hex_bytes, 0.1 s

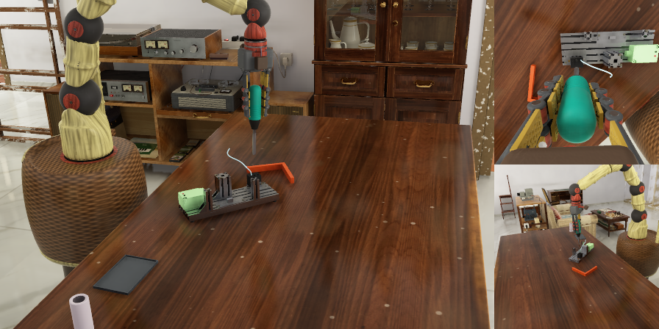R 0 534 1669, -5 100 -1, -91 -5 -42, 36. Base. Camera 809, -2 39 92, 100 4 0

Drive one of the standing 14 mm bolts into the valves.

8178D07587CA7E47FCCD9800800800
